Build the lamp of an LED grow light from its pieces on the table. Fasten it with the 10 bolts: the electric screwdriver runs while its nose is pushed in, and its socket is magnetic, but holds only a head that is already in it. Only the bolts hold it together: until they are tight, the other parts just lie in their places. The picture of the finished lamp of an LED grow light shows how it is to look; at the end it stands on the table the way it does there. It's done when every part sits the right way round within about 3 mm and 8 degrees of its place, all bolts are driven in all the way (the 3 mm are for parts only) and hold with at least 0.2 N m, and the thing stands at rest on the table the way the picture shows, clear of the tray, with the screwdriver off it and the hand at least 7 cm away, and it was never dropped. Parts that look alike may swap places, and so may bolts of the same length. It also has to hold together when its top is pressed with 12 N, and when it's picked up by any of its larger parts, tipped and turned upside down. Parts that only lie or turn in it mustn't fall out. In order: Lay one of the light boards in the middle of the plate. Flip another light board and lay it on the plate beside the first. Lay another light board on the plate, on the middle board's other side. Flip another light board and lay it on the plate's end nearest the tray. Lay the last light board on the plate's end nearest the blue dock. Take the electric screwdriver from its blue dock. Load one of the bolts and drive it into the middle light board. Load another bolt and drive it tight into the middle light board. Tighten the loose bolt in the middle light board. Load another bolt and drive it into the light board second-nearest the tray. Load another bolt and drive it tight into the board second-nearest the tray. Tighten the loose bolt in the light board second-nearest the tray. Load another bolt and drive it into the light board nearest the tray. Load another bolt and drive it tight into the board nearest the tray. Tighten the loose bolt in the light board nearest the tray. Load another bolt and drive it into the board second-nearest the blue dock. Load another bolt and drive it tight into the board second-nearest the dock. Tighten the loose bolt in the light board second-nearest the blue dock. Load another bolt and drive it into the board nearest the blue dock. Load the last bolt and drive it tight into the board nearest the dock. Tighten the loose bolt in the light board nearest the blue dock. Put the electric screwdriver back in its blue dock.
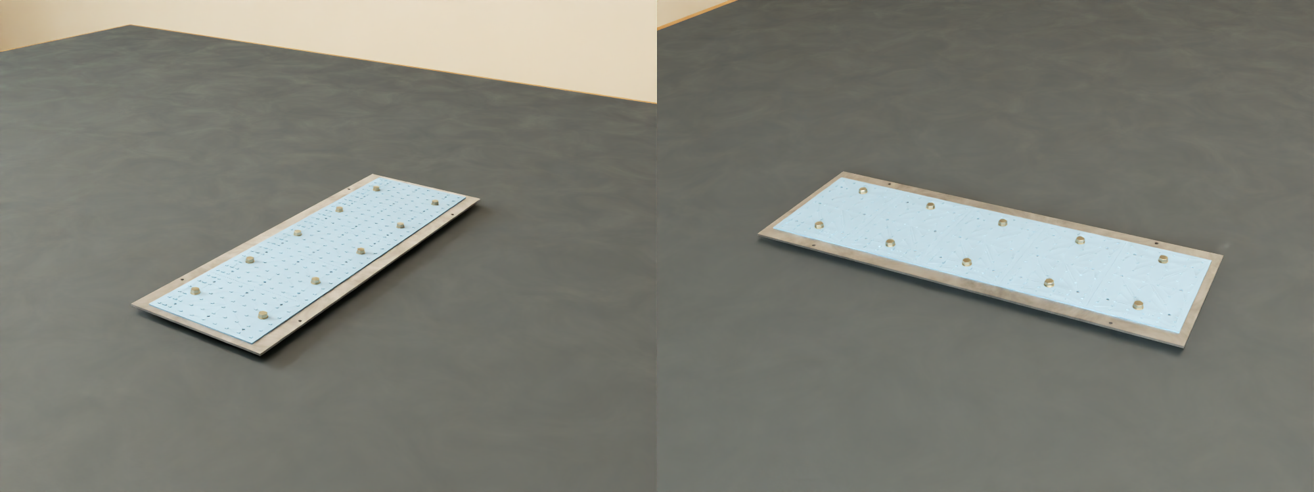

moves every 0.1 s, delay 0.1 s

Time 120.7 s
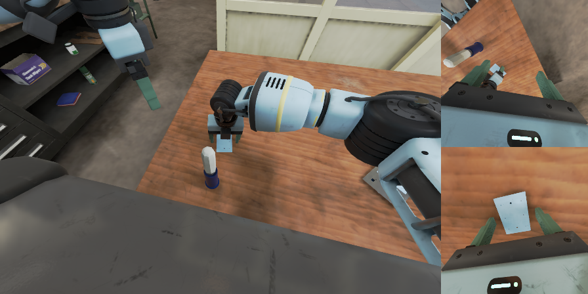C558 R505616330499600508600501500084e570544287 L460552320500600500446500584098e388515296

hold
hold
hold
hold
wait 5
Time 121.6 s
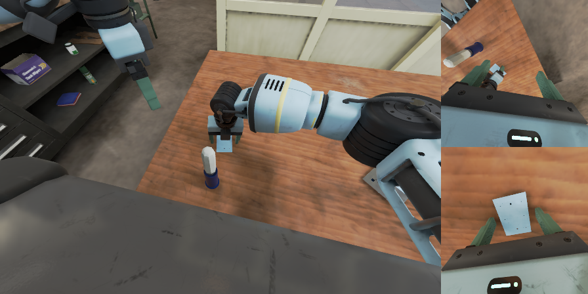C558 R505617330499600508600501500084e570545287 L460552320500600500446500584098e388515296

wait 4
R500500499500500500473
hold
R500500500
hold
hold
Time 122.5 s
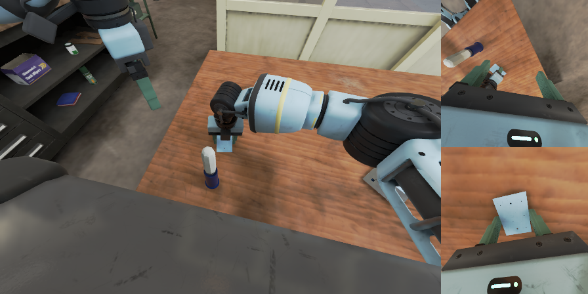C558 R505617330499600508600501500059e570545287 L460552320500600500446500584098e388515296

hold
R500496500500500500497 L501500499
R500487500 L504500496500501500500
R505478498500499500500 L508499492500503500500
R516470494499496499500 L511499490500504500500
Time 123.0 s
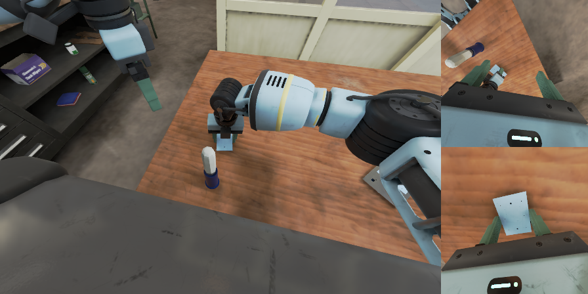C558 R506611329499600508600501501059e572542287 L462552318500600500447500585098e389515297

R528470490499494499500 L513499487500506500500
R540475487499494500500 L516498484500508500500
R547482483499494500500 L520496481500510500468
R549486482499494500500 L521494480500511500500
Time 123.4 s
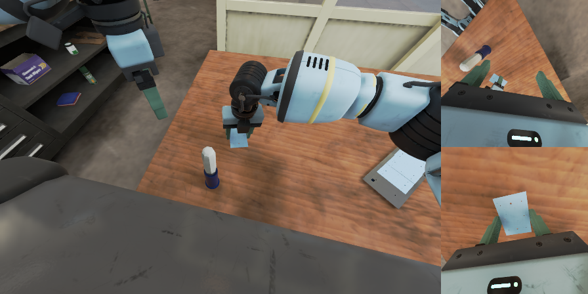C558 R519601325499600507600500509059e584536285 L467551312500600500455500590096e392514299

R550488482499494500500e546488478 L521494480500512500500e517489507
R550490482498494499500 L521495480500513500500
R550492483498494499500 L522495481500514500500
R551495482498494500500 L522496481499514500500
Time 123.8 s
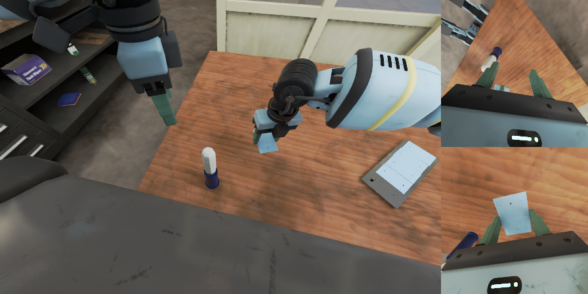C558 R540597317499600505598500518059e604532276 L477550304500600500473500596066e400511302

R551495482499495500500 L521496482499514500500
R551496482499495499500 L520498481500515500500e520493505
R551496483499494499500e533497464 L519500481500515500500
R551497484499494500500 L518503482500515500500e520497505
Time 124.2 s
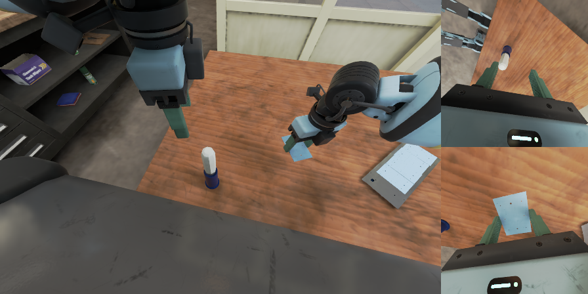C558 R566593308499600504596500527059e625529257 L487547294499600500498500600066e412506306

R552498484499494500500 L516507485500514499500
R552499485499494499500 L512512489500511499500
R551504482498495499500 L506516493499508500500
R550503483499495500500 L503514498
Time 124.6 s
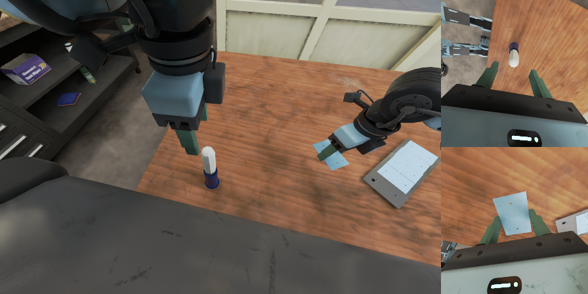C558 R585593302499600503594500535059e634530244 L492551289500600500514500599066e417507308

R550504482499494500500 L501512499500501500500
R550505482499494499500 L500509499
R549506482499494499500 L500506500
R549507482499494500500
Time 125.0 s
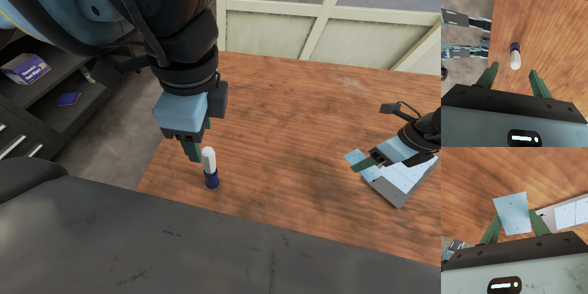C558 R610596294499600501590500544059e642534223 L492556289500600500516500599066e418510309

R549511481499494500500e505502469
R548516482499494500500 L500500500
R542520486499494500500
R529524491499495499500
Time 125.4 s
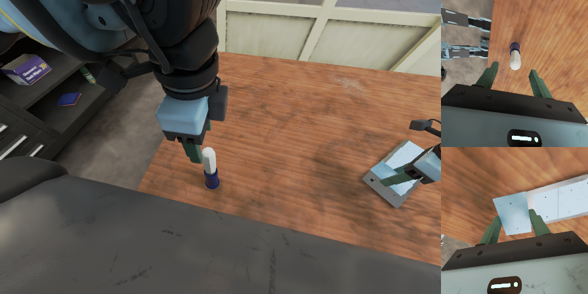C558 R628602287498600500586502551059e643536213 L492557289500600500516500599066e418511310

R516522495499496499500
R506517498
R501511499
R500505500
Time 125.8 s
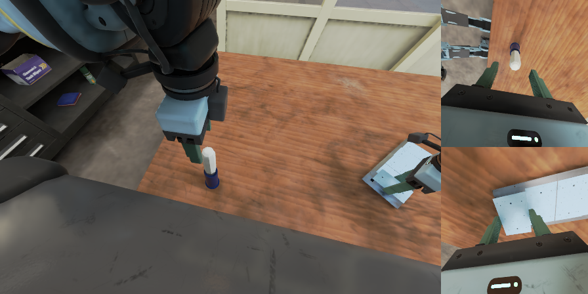C558 R634611285499600498583502555059e643538211 L492557289500600500516500599066e418511309

hold
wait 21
R500501500
R501505500500500501500
R501508501500500502500
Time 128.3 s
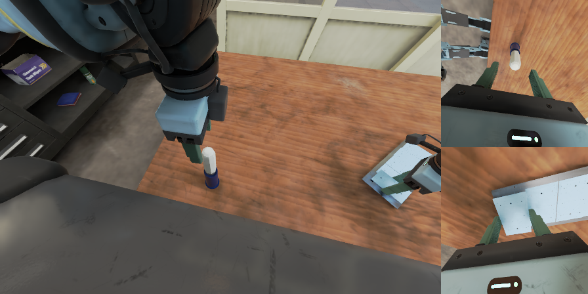C558 R634611285499600499584502555059e643538211 L492557289500600500516500599066e418511309

R501508501500500502500
R500506501
R500504500
R500503500
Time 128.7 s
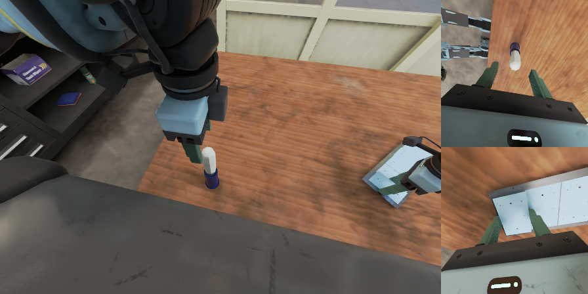C558 R635614285497600498584504555059e643539212 L492557289500600500516500599066e418511309

hold
R500501500
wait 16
R500500500
R499499500
hold
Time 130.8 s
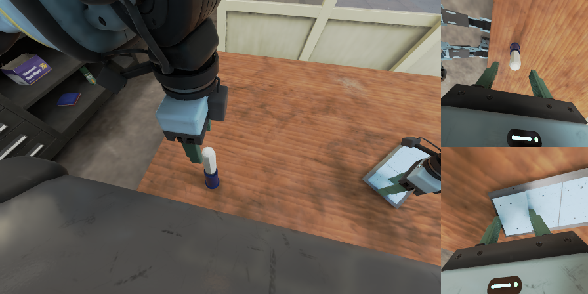C558 R635615285497600498584504555059e643539212 L492557289500600500516500599066e418511309

hold
R500500500
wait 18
R500500499
hold
hold
hold
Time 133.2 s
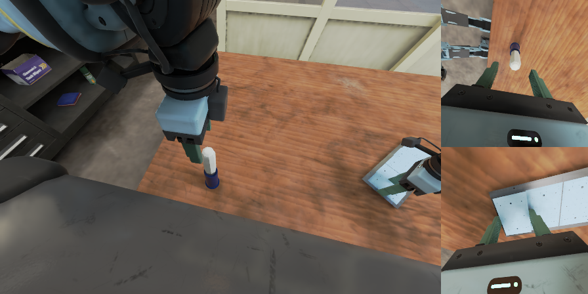C558 R635615285497600499584504555059e643539212 L492557289500600500516500599066e418511309

hold
hold
hold
hold
hold
hold
hold
hold
hold
hold
hold
hold
R500500500500500500505
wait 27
L500504500
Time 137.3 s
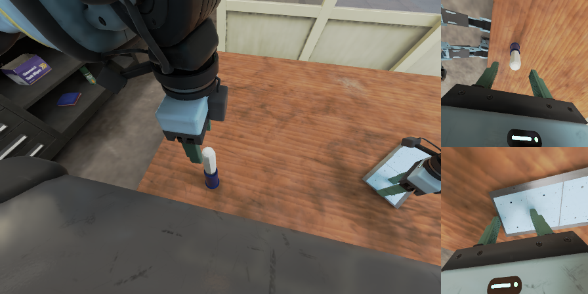C558 R635615285497600499584504555064e643539212 L492557289500600500516500599066e418511309

L502514501500501500500
L504524502500502500500
L504531502500503500500
L504534502e504516505
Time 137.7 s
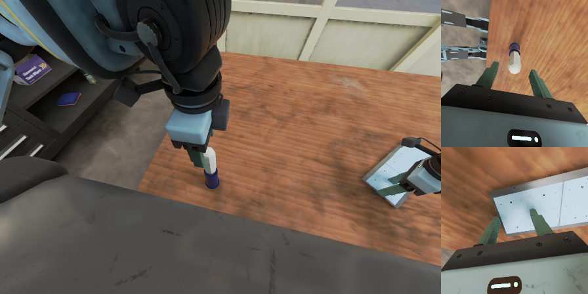C558 R635615285497600499584504555064e643539212 L493565290500600500518500598066e419514311

Re500498501 L503535501500501500500
L502534500e503517503
Re501503499 L500530499
R500499500 L501520500
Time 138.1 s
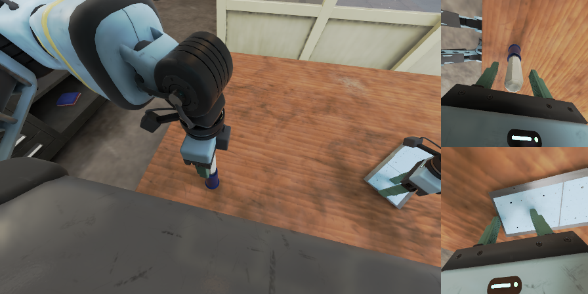C558 R634613284497600498584503555064e643537211 L494579289500600499520501598066e421521312

L501515501
L499513500
L499508499
L500505499
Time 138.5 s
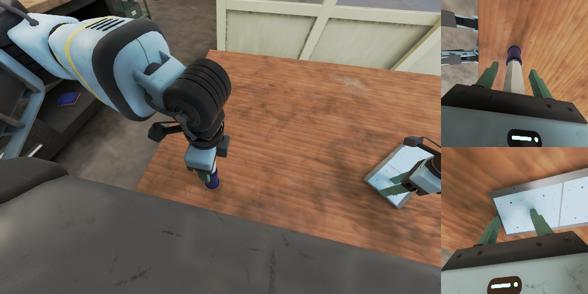C558 R634614285497600498584504555064e643537212 L494585289500600500520500598066e421525313

hold
L500502500
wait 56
L500502500500500500460
L500502500500500500460
L500502499500500500460
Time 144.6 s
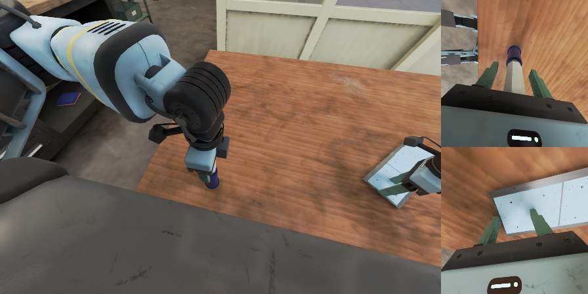C558 R635614285497600499584504555064e643537212 L495585290500600500520500598059e421525313

L500502499500500500463
hold
hold
hold
hold
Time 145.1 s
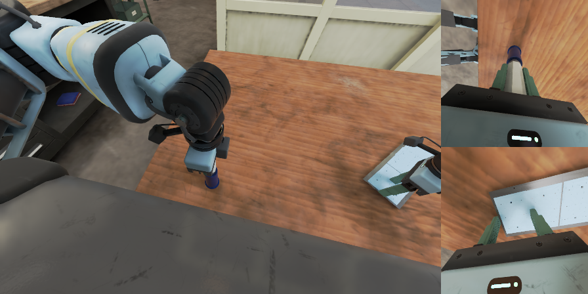C558 R635614285497600499584504555064e643537212 L495585289500600500520500598030e421525313

hold
hold
R500496500 L499497500
R500488500 L499489500
R498483501500493500460 L499474500
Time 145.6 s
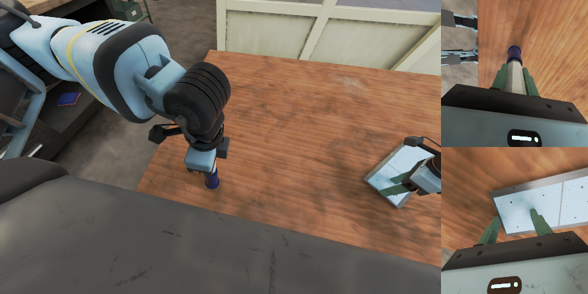C558 R634612285497600498584504555064e643537211 L494584289500600500520500598030e421524313

R494485502501480500460 L500460500
R491491503501470499460 L500453499
R489495504501466498462 L501450499e500471494
R488496504501468499500 L501456500500497501500
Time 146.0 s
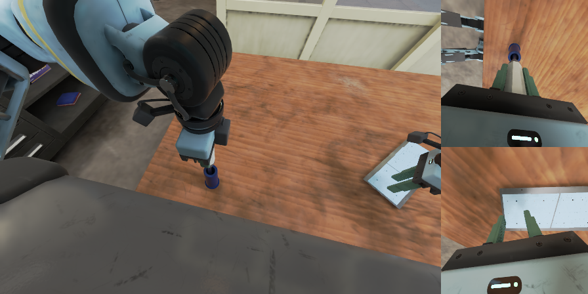C558 R632607286498600499566502575033e643536211 L494570289500600500520500598030e420518312

R489497504500474499500 L501469502500490500500
R491498502500480499500 L501481503500488500500
R493496503501487500500 L501487504500490500500
R496498501500493500500 L501492502500494500500
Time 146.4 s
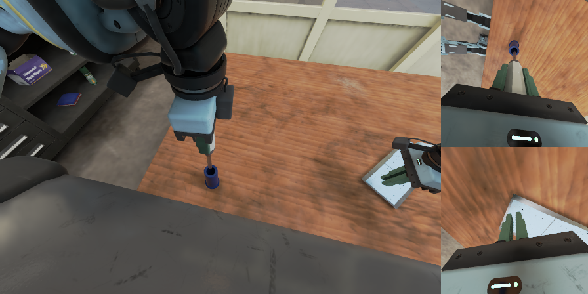C558 R628607288500600499531501595008e643536214 L495557290500600500508500600030e420511310

L500496501500497500500
hold
R500500500500500500500
hold
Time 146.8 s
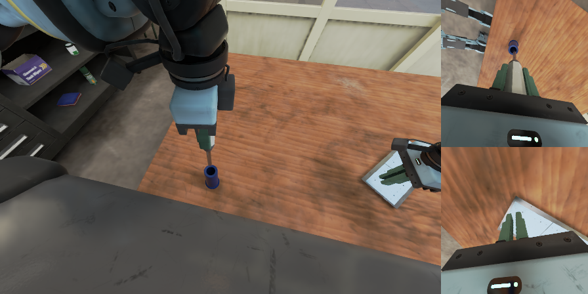C558 R627607288500600499525501597008e643536215 L495555291500600500503500600030e420510310

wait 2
L500500500500499500500
L501500501500497500500
L501499501500495500500
L501499501500493500500
L501499501500492500500
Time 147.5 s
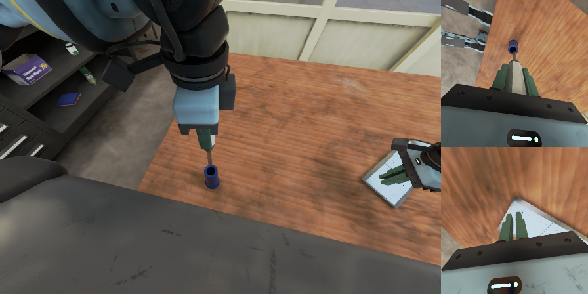C558 R627607288500600499525501597008e643536215 L495555291500600500497500600030e421509309

L501500501500490500500
L501500502500489500500e500503501
L501499502500487499500
L501499502500485499500
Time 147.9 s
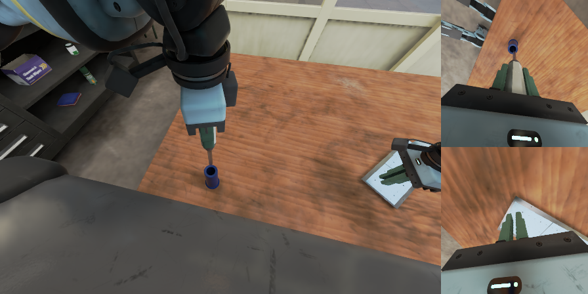C558 R627606288500600499525501597008e643536214 L495555292500600500482500598030e421510310

L501499503500484500500
R500500500 L502500503500483500500e502502502
L502500503500481500500
L502501504499480500500
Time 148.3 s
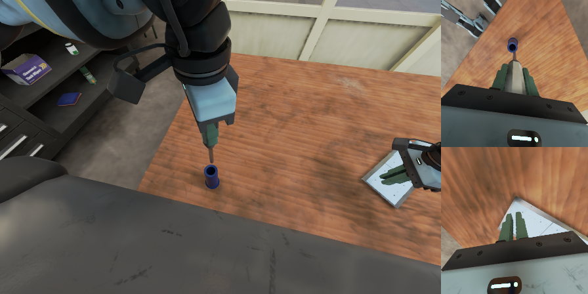C558 R627607288500600499525501597008e643536215 L496556293501600500457500591030e421511310

L502501504499478500500e501503501
L502500503500477500500
L502500503500476500500
L503500504500475500500e501501500
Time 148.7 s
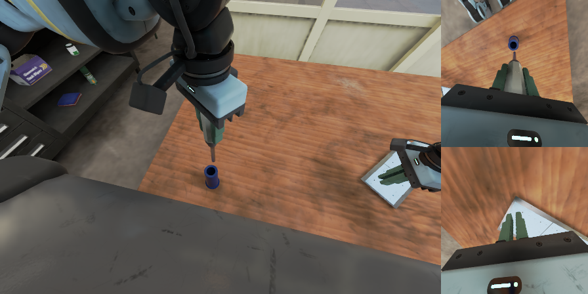C558 R627607288500600499525501597008e643536215 L497557295500600499430501571030e422511310

L503500505500474500500
L502500504500473500500e501503501
L502499504500471500500
L502501505499471500500
